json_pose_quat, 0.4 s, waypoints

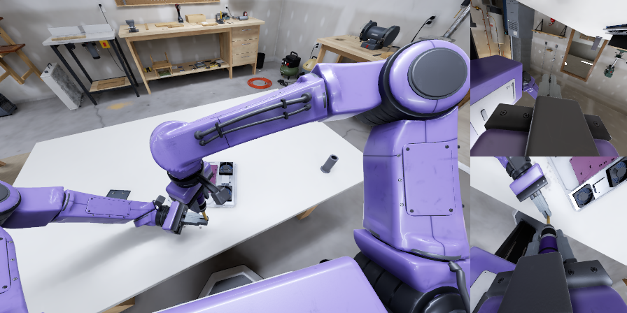R 326 34 265, 0 0 -100, 78 -63 0, 32. L 329 43 115, -33 -94 0, 94 -33 0, 3. Base. Camera 126 -17 655, 64 -15 -75, -22 -97 0
{"right": {"position": [0.326, 0.034, 0.265], "rotation": [0.000, 0.902, 0.431, 0.000], "gripper": 0.032}, "left": {"position": [0.329, 0.043, 0.115], "rotation": [0.410, 0.577, 0.410, -0.575], "gripper": 0.003}, "base": [0.000, 0.000, 0.000]}

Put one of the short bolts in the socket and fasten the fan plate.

{"right": {"position": [0.326, 0.034, 0.262], "rotation": [0.000, 0.902, 0.431, -0.001], "gripper": 0.000}, "left": {"position": [0.329, 0.042, 0.111], "rotation": [0.412, 0.575, 0.409, -0.576], "gripper": 0.006}}
